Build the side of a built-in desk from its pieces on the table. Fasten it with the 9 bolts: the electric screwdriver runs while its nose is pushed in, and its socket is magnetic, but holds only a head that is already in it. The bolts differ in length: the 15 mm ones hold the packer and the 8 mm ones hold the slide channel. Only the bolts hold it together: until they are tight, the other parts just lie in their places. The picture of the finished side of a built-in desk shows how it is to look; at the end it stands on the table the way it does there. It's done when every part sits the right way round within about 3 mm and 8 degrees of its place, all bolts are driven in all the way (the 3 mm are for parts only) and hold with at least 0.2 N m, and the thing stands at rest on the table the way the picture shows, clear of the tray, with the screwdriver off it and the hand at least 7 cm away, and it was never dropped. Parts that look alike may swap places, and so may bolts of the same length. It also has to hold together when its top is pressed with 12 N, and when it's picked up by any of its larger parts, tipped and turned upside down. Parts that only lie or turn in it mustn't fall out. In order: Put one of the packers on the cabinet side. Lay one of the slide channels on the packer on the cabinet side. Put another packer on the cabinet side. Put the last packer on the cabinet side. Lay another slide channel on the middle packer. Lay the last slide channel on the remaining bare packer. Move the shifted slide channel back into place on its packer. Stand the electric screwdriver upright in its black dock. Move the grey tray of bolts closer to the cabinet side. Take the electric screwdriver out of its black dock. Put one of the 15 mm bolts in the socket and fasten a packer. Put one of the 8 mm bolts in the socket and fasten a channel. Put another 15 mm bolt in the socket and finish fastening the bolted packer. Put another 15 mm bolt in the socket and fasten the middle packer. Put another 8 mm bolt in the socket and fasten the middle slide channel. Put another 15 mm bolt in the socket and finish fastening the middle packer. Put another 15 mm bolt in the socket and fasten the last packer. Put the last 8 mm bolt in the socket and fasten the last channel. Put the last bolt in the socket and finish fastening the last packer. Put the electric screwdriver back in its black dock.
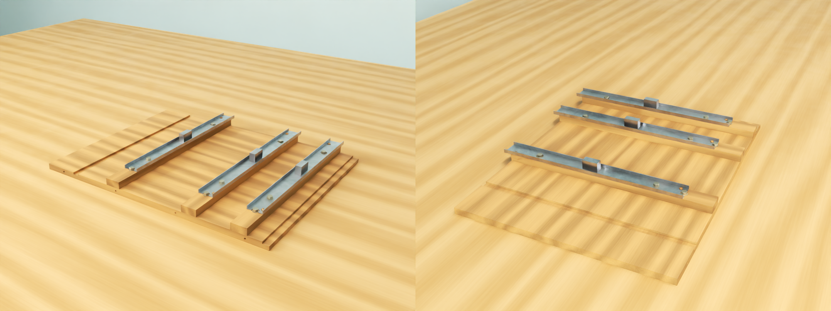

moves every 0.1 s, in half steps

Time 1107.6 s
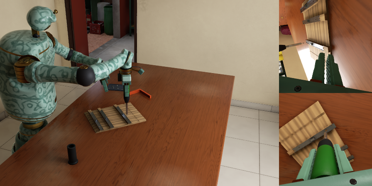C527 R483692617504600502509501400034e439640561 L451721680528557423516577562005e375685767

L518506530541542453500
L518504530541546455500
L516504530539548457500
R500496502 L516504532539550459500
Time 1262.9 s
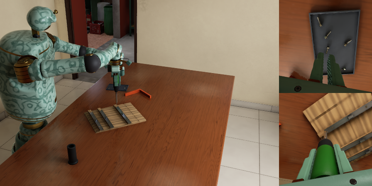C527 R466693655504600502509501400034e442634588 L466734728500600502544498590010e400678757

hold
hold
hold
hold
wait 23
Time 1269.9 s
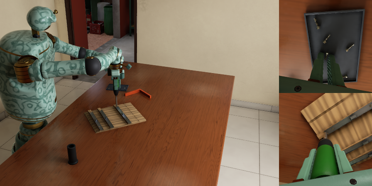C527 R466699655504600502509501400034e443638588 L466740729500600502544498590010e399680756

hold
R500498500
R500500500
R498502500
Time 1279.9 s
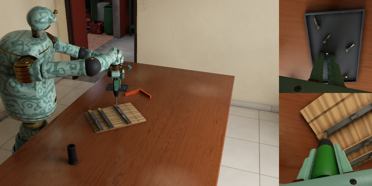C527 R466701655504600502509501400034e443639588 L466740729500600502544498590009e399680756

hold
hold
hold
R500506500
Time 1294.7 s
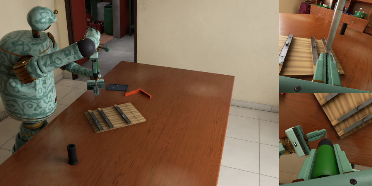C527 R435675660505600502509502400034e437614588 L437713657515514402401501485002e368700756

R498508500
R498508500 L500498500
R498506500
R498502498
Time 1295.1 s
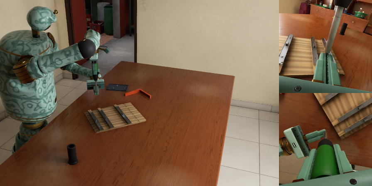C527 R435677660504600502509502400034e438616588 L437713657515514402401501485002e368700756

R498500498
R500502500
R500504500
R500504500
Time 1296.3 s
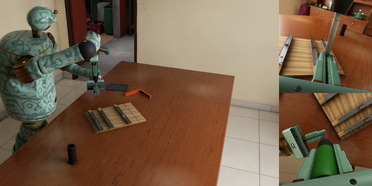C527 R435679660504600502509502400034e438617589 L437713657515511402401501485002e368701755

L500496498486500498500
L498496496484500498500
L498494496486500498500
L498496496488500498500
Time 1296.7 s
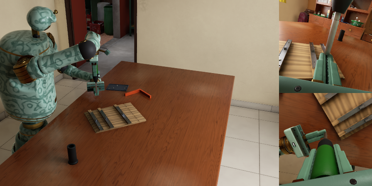C527 R435679660504600502509502400034e438617589 L437713656515502401401500485002e365705751

L500496498492500498500
L500496498
R498500498
R498496500
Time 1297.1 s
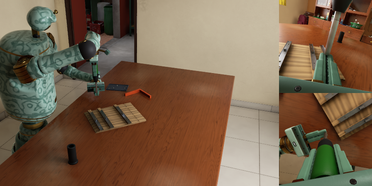C527 R435679660504600502509502400034e438617588 L437713656515500401401501485002e365706750

R498496500
hold
hold
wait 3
R500500500
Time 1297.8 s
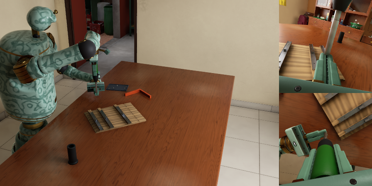C527 R435678660504600502509502400034e438617589 L437713656515500401401501485001e365706750

hold
hold
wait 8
R498498500
R498494500 L498498500498500500515
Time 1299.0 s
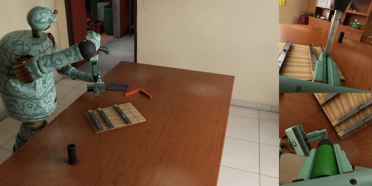C527 R435678660504600502509502400034e438617589 L437713656515500401401501485001e365706750

L498498500498500500506
R500494500
hold
hold
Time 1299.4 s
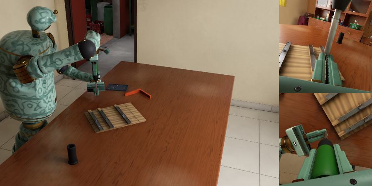C527 R435678660504600502509502400034e438616588 L437713656515499401401501485004e365706750

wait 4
R498494500
R498492500
R498488498
R500484498
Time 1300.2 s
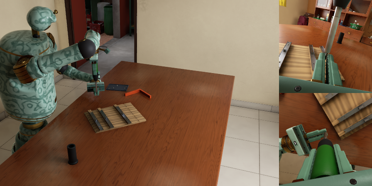C527 R435677660504600502509502400034e438616588 L437713656515499401401501485004e365706750

R500480500
R498476500
R498480500
R500486500
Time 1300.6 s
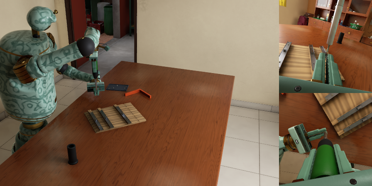C527 R435673660504600502509502400034e437613588 L437713656515499401401501485004e365706750

R500492500
hold
hold
hold
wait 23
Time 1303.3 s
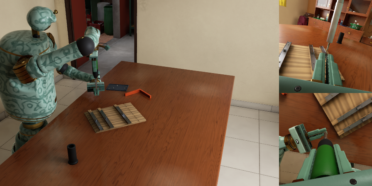C527 R435672660504600502509502400034e437613588 L437713656515499401401501485004e365706750

hold
hold
hold
hold
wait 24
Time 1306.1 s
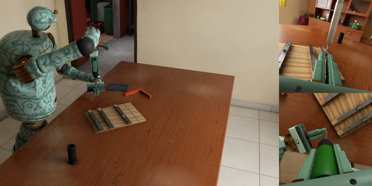C527 R435672660504600502509502400034e437613588 L437713656515499401401501485004e365706750

hold
hold
hold
hold
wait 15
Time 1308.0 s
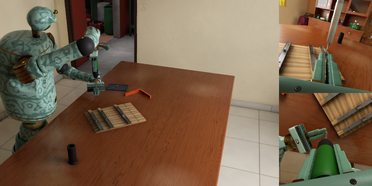C527 R435672660504600502509502400034e437613588 L437713656515499401401501485004e365706750

hold
hold
hold
hold
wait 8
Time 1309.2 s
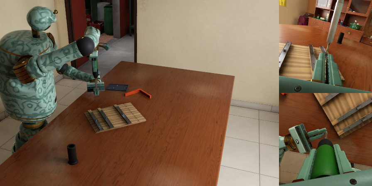C527 R435672660504600502509502400034e437613588 L437713656515499401401501485004e365706750

hold
hold
hold
hold
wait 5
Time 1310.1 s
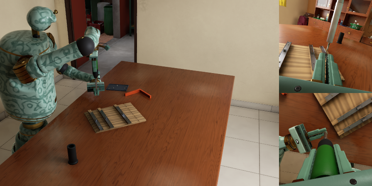C527 R435672660504600502509502400034e437613588 L437713656515499401401501485004e365706750

hold
hold
hold
hold
L500500500502500500500
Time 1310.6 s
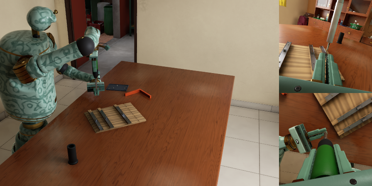C527 R435672660504600502509502400034e437613588 L437713656515499401401501485004e365706750

R504500486 L506502508508500496500
R510504470 L514502520516500490500
R521510450 L524506534528502482500
R529514432 L531508544536504479500
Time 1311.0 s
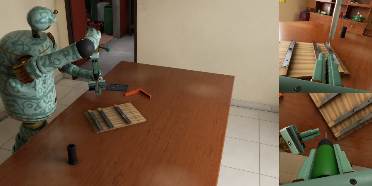C527 R438674654505600502509502400034e437614582 L440714660515509402401509486004e368702754

R535516418 L537510555542506477500
R537518413498500502500 L541510561546508473500
R539518411 L541512563548512473500
R539520411 L541514565548514475504
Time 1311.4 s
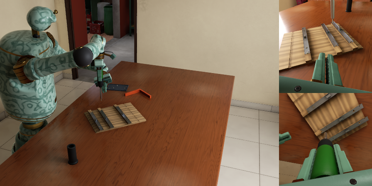C527 R446678636504600502509502400034e437619565 L448718673513538409405531499004e376693761

R539520411e485534422 L541512567548518477500
R537518413 L541510567548520477500
R537520415 L541512567548522479500
R535522420 L539510567548524481500
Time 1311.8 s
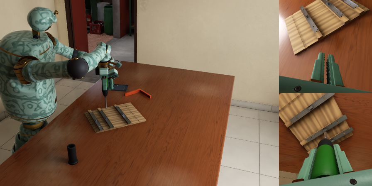C527 R454683617504600502509502400034e433626549 L457722688510566426413543526007e385685764

R527530432 L539508567548526483500
R521534448 L539508569546528485500
R512534470 L539506569546530489500
R504530488 L539506569546532491500
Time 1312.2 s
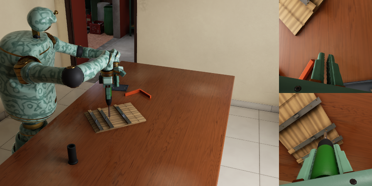C527 R459690605504600502509502400034e429632541 L466725703506587450427538557007e395678762

R500518498 L541506571546534493500
L541504569546534495500
L539504567544534497500
L537506565542534499503
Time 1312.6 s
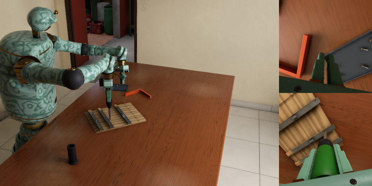C527 R459693605504600502509501400034e429634541 L474726717502597476444521580007e405673756

L533518554536530501500
L525530542528522502500
L516534524516514502500
L506534510508506500500
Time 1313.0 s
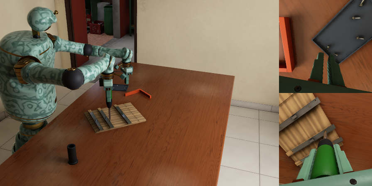C527 R459693605504600502509501400034e429634541 L481731730498600500461499592010e411672750

L498522500
L498508498
hold
hold
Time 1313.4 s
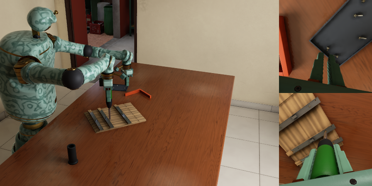C527 R459693605504600502509502400034e429634541 L481734730499600502462498592010e411673749

hold
hold
hold
hold
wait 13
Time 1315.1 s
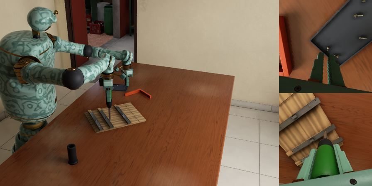C527 R459693605504600502509502400034e429634541 L481734730499600502462498592010e411673749

hold
hold
hold
hold
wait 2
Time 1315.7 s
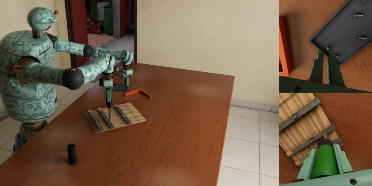C527 R459693605504600502509502400034e429634541 L481734730499600502462498592010e411673749

L498500500500500500503
L492502498500500500503
L488506498500500500488
L486508498
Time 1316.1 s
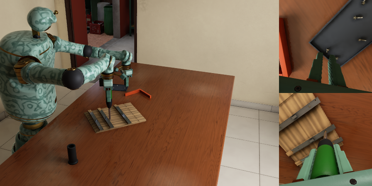C527 R459693605504600502509502400034e429634541 L480735730499600502462498592001e411674750

L488510498
L492510498
L494508498
L496506498
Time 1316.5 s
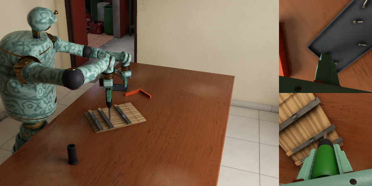C527 R459693605504600502509502400034e429634541 L478737729499600502462498592000e409675751

L496504500
hold
L498502500
hold
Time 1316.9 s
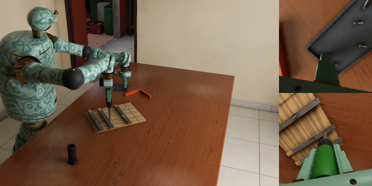C527 R459693605504600502509502400034e429634541 L478738729499600502462498592000e409676751

hold
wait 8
L498500500
L498502500
hold
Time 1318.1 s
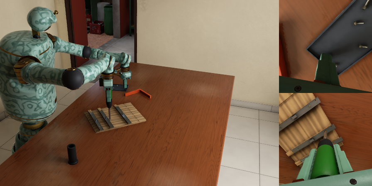C527 R459693605504600502509502400034e429634541 L478739729499600502462498592000e409676751

L500502500
R498498500
hold
L498500500
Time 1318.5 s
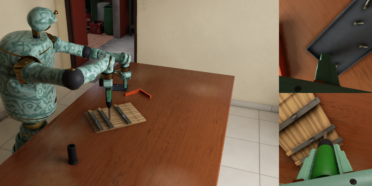C527 R459693605504600502509502400034e429634541 L478739729499600502462498592000e409676751

L494500500
L492502498
L490502498
L490500498
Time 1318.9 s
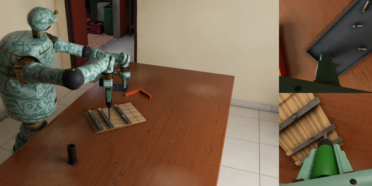C527 R459693605504600502509502400034e429634541 L476739729499600502462498592000e408676751

L492500498
L492502496
L490500496
L490500496
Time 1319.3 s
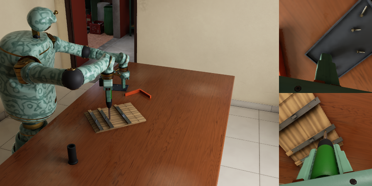C527 R459693605504600502509502400034e429634541 L475739728499600502462498592000e407676752

L492502498
L490500498
L490500498
L492502498
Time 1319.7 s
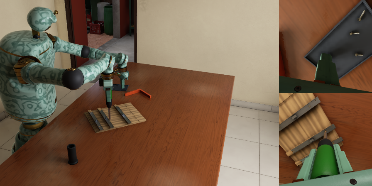C527 R459693605504600502509502400034e429634541 L473739728499600502462498592000e406676754

L494502498
hold
hold
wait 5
L498500500
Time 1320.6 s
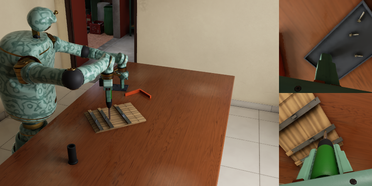C527 R459693605504600502509502400034e429634541 L473739727499600502462498592000e406676754

L498498498
L498494498
L500490500
L502486502500500500514
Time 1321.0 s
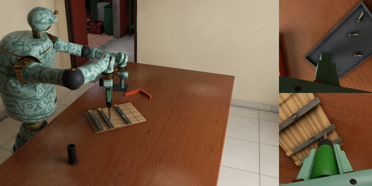C527 R459693605504600502509501400034e429634541 L473738727499600502462498592000e406676754

L508482504500500500507
L514482506500500500510
L518486508
L518492508
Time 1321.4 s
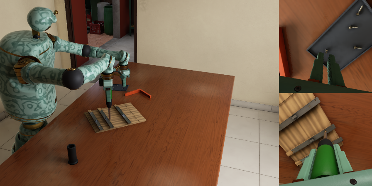C527 R459693605504600502509501400034e429634541 L476735729498600502462498592010e408674753

L512494506
hold
R498496500
hold
hold
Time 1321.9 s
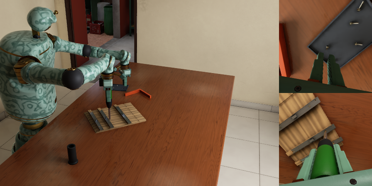C527 R459693605504600502509501400034e429634541 L477734729499600502462498592010e409674752

hold
hold
hold
hold
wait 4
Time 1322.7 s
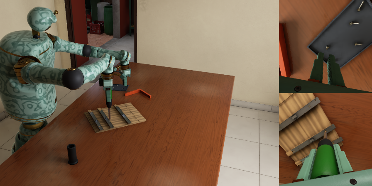C527 R459693605504600502509502400034e429634541 L477734729499600502462498592010e409674752

hold
hold
hold
hold
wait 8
